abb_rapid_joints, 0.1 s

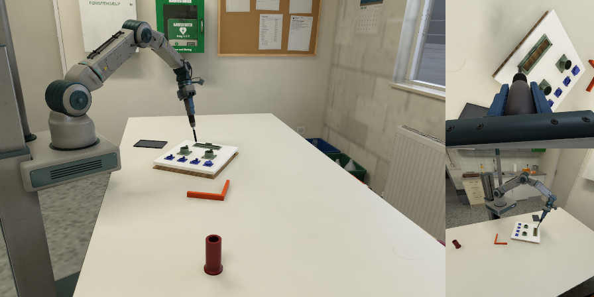R joints -16 52 8 71 -29 73 45, 642 130 175, -6 -42 -91, -16 -89 42, 34. Torso joints 545. Base. Camera -253 -1186 569, 60 72 -34, 77 -64 2
MoveAbsJ [-15.9,52.3,8.2,71.4,-29.4,72.6,44.9], vmax, fine, tool0;
g_MoveTo 34.2;
Set_torso [545.0];
Set_base [0.0,0.0,0.0];

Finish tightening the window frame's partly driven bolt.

MoveAbsJ [-15.7,51.8,8.2,71.4,-29.3,73.1,44.5], vmax, fine, tool0;
g_MoveTo 0.2;
